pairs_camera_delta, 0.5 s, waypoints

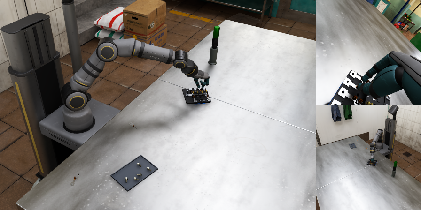R 206 -92 1608, 2 64 77, 100 -5 2, 0, tips 13 30 104, 14 49 106, 5 36 62. Base. Camera 949, 1 -79 -61

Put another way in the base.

position x=+1 y=-7 z=-1 rotation rx=-16.9 ry=+2.2 rz=+10.9 thumb thumb_x=+0 thumb_y=+0 thumb_z=+0 index index_x=+0 index_y=-1 index_z=-1 middle middle_x=+0 middle_y=+0 middle_z=-1
